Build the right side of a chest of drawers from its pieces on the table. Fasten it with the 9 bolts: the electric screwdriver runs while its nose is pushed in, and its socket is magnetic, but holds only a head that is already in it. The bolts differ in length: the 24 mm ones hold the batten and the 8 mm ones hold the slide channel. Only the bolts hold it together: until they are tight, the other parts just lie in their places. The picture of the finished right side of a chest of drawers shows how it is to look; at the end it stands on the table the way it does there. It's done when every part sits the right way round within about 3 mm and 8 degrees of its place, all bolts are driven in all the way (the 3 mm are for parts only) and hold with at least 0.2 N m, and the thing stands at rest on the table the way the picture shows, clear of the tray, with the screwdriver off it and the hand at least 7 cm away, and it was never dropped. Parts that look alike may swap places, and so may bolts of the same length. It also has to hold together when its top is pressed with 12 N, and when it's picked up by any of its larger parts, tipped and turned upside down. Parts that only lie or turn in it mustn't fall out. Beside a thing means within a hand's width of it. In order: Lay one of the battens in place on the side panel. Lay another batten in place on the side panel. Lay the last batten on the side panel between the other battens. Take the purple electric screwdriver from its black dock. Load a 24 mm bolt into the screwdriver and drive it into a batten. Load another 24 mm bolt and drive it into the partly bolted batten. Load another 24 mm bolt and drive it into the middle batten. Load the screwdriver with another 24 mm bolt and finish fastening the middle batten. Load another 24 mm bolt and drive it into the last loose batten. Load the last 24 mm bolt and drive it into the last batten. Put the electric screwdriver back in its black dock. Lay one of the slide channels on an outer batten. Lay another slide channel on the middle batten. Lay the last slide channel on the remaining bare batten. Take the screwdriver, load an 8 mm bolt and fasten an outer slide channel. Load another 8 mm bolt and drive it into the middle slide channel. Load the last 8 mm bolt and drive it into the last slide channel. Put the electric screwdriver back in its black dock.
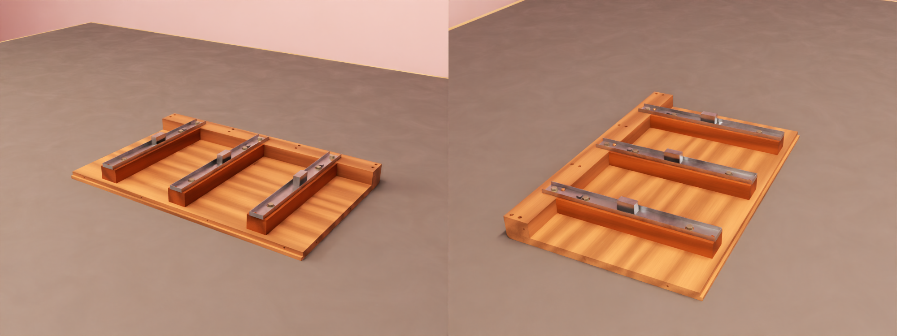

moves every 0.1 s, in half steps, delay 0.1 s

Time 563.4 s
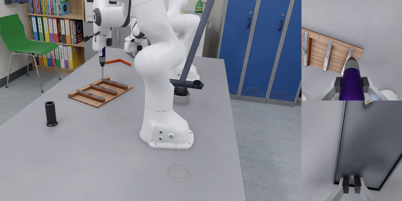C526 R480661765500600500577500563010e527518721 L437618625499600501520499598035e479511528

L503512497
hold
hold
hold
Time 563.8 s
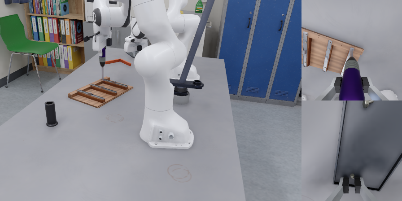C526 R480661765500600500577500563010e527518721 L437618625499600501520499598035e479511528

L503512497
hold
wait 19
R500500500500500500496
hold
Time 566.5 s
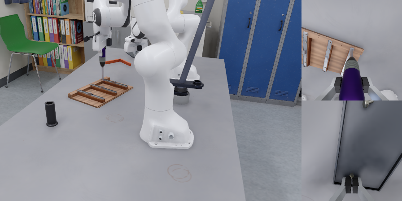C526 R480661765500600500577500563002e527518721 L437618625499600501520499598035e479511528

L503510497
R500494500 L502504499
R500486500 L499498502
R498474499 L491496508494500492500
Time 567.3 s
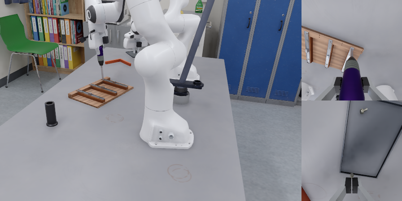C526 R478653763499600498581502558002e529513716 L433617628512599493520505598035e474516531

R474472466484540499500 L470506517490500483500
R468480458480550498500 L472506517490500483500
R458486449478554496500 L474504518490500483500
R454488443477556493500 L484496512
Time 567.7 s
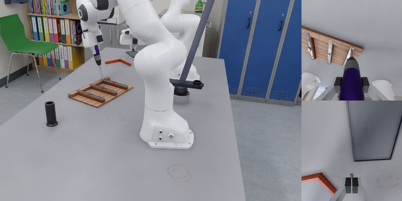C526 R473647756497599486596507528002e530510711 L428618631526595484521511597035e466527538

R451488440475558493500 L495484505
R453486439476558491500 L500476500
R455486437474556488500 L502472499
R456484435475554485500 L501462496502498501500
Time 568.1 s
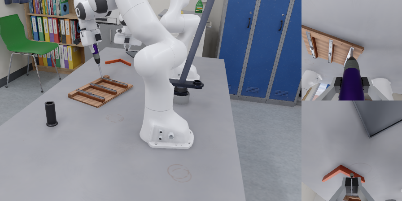C526 R461644741494595469598500478002e526509708 L426615632528595483522511597035e465529539

R458486434474554482500 L502448492505498505500
R461486431474552482500 L504430485507500512500
R463486431473552480500 L507418477508502515500
R461484431473552478500 L510408474512502518500
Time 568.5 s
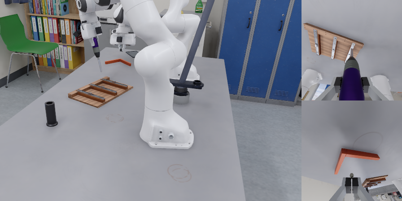C526 R454642728491589456583482447002e524509706 L427604630522597487521509597035e469523535

R462484429472550475500 L511410470511500520500
R463488425472548473500 L512416472511500520500
R466490424473548471500 L513428477509500519500
R468488422471546469500 L509446482506500514500
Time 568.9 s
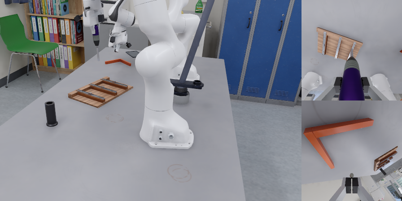C526 R445639713489581442552456427002e521509705 L429586624508600496520503598035e481509525

R472486423471544469500 L508460486506500510500
R474484422470542467500 L503478488502500507500
R476484423471542465500 L504488495503500505500
R478486423469540462500
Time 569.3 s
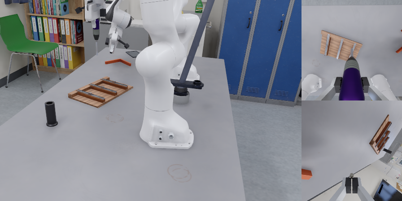C526 R439636697486570430513431428002e518509703 L431579621500600499520501598035e489504519

R482488424469538462500
R486488425470536460500 L500498500
R488488426470534458500
R488488424469532456500
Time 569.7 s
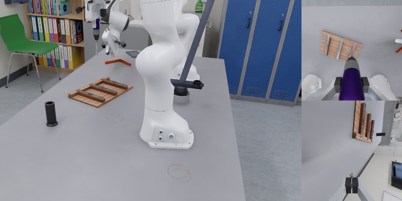C526 R435633680484558420472420447002e515510701 L431579621500600499520500598035e490504519

R489488422469530456500e488508505
R491486423469528456500
R494484426468528453500
R498484427468524451500
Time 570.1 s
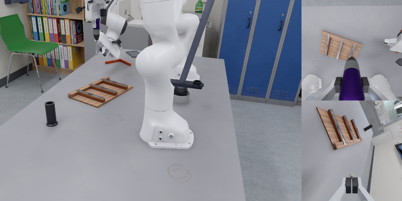C526 R433630662482542411432429480002e512512701 L431579621500600500520500598035e490504519

R500486427468522451500
R502486426468520451500
R504488426467518449500
R503488432469514449500
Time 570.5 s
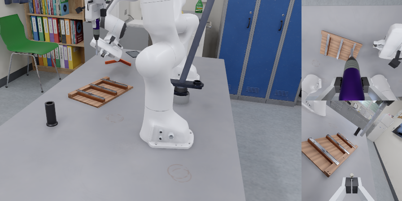C526 R433627648481529406411454504002e509513701 L431579621500600499520500598035e490504519

R502486436469512454500
R499488439474508459500
R497492443478506467500
R495496445484504475500
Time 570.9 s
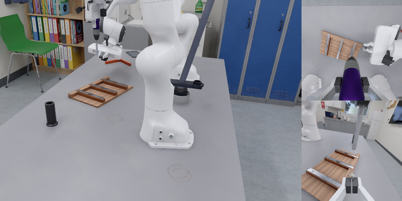C526 R433625634481515403402488518002e505516701 L431579621500600500520500598035e490504519

R491500450490504485500
R491502458494502492500
R493502467
R496500476
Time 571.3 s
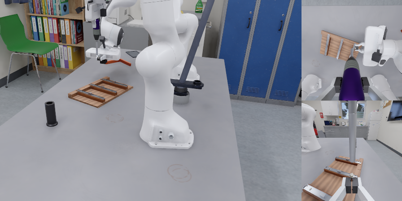C526 R431625624480510403402500520002e501519701 L431579621500600499520500598035e490504519

R498500485
hold
hold
R500500500
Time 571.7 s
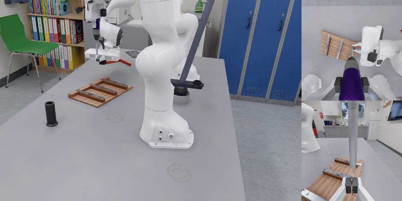C526 R431625622480511403402500520002e499520700 L431579621500600500520500598035e490504519

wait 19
L500500500
L502504501
L504510499
L504512501
L502512501
L501512498
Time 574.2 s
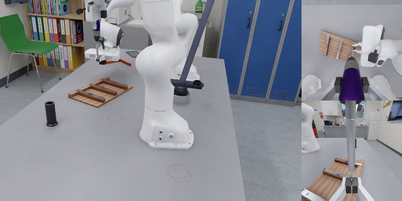C526 R431625622480511403402500520002e499520700 L432581621500600500520500598035e490504519

L502510499
L503504503
L503504505
L502506507
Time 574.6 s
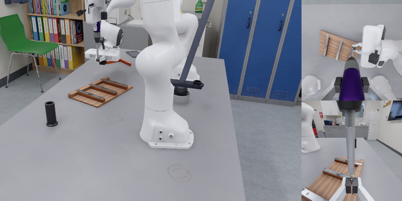C526 R431625622480511403402500520002e499520700 L432583621500600500520501598035e489504519

R500496500502500501500 L503506505
R500496500509500498500 L504504501
R500496500515500498500 L502504499
R499498502515500498500 L502510499
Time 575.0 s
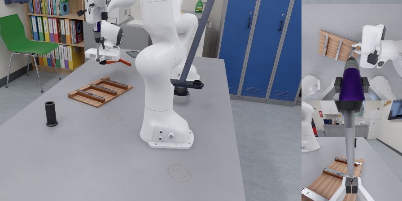C526 R431625622480514403402500520002e500519699 L432583622500600499520501598035e489504520

R501500502513500498500 L502516499
L502516499
R498496499498500501500e500504508 L502514499
R497496497482500503500 L502512501
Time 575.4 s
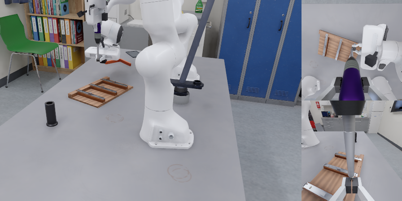C526 R431626622480523405402500520002e502516696 L432584622499600500520500598035e489504519

R497496497472500504500
R499496498469500506500 L503506503
R499496498474500505500 L503504503
L501500502
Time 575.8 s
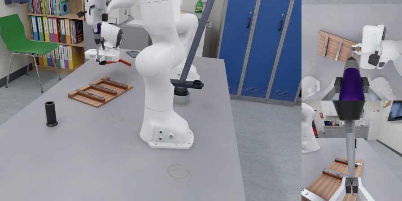C526 R431626621480508402402500520002e498522702 L432585622499600499520501598035e489504520

L500498500
R500498500502500501500 L501498498
R502500501
hold
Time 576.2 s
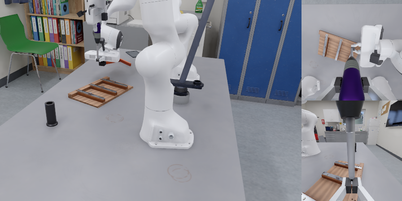C526 R431625621480502402402500520001e497524705 L432584622499600500520500598035e489504520

hold
hold
hold
hold
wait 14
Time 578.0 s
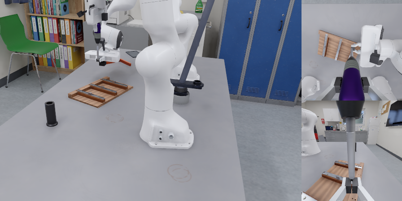C526 R431625621480502402402500520001e497524704 L432584622500600500520500598035e489504520

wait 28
R500500500500500500515
hold
hold
hold
R502498501
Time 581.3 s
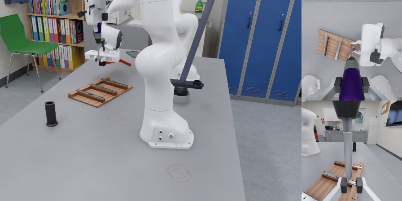C526 R431625621480502402402500520016e497524705 L433584622501600499520500598035e489504520

R502500507
R501500519
R505500533
R509500548504500501505 L500498500
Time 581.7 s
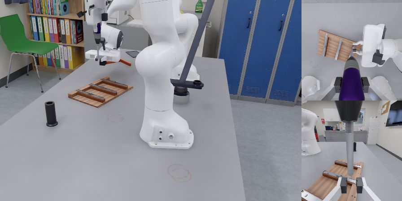C526 R432625625480502402402499520016e499523705 L432585622500600499520500598035e489504520

R512502566510500503500 L497504495
R516506582515498506500 L493512488
R520510589520498510497 L488524478
R521512593526496512500 L485534471
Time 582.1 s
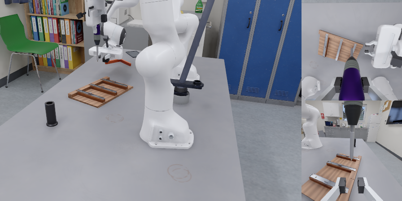C526 R435626641480511403402493520019e505518705 L431587620500600500520500598035e489504519

R523514596530496513500 L482546462
R523516600531496515500 L479550457
R522518604533494516500 L480554455
R520518605534492514500 L480554459501500498500
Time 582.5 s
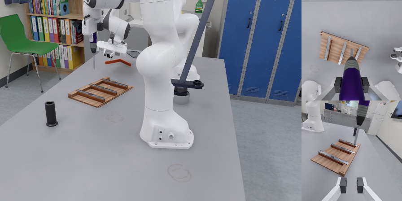C526 R440630662480531407403479514018e513512703 L427598611500600500520500598035e488504517

R520518604534490512500e528486498 L481552463
R522518600534490512500 L486546469
R517516601534490514500 L493534481
R515514602534488512500 L497526489
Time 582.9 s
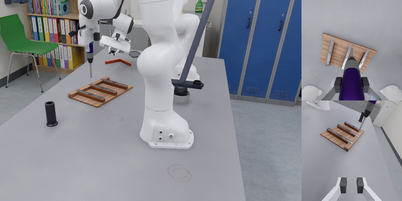C526 R445633684483550415405468501018e518509702 L424608605501600500520500598035e485505517

R515514606534488512500 L501516496
R518516605532488511500 L502510501
R520516604533486509500
R523516602533486507500
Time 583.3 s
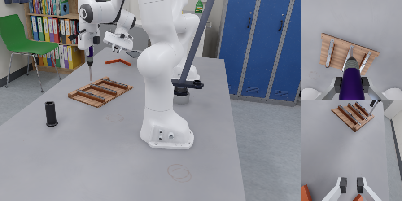C526 R448636703485566426408463486018e520509702 L424611604501600500520500598035e485505518

R523514600533484507500
R523516600533484507500
R522518600533484507500
R520518604532482505500
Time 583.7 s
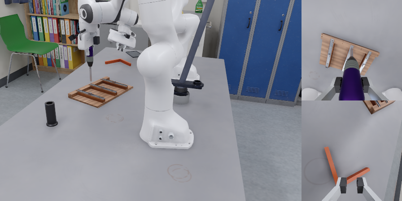C526 R454639724488580442413463467018e521509704 L424611604501600500520500598035e485505518

R520516604532482505500
R519516601532482505500e504510522
R518516599532480503500
R515514600533480501500
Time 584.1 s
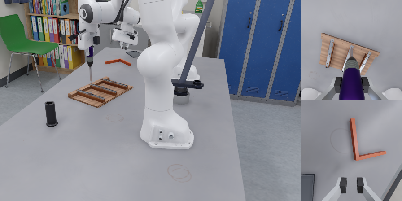C526 R459643749493592462421471446018e522511709 L424611604501600500520500598035e485505518

R518514603533480501500
R522518606531480501500
R520520604532480499500
R518520597530482498500
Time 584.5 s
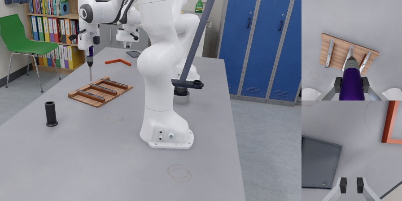C526 R463645768496598480429483431018e521514713 L424611604501600500520500598035e485505518

R517524586525484499500
R517526571521486498500
R510524551515488498500
R505520535511492499500
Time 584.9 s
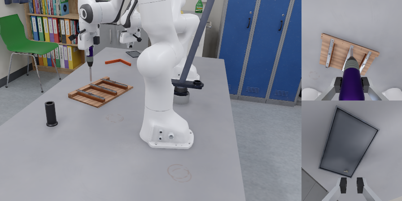C526 R467650785500600496438497422018e519519718 L424611604501600500520500598035e485505518

R501518517
R498514506504500499500
hold
hold
